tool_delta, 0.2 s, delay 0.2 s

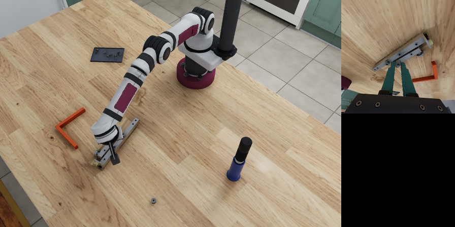R -208 875 539, -10 90 43, -97 0 -24, 15. Camera 940, 0 80 60, 100 0 0

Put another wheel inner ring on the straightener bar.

R514502508500501500493
